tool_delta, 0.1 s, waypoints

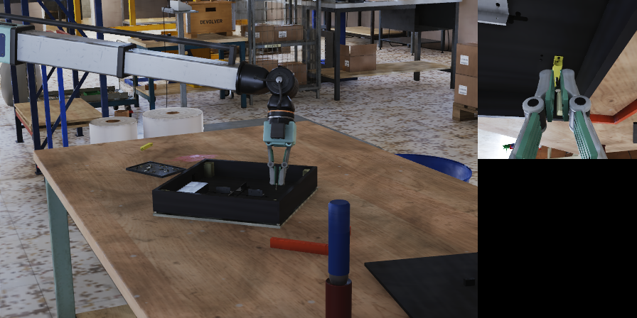R 78 508 1793, -8 93 -36, 98 1 -19, 6. Base. Camera 583, -1 25 97, 100 2 0

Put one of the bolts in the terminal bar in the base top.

R506504522500498501494 B500500500
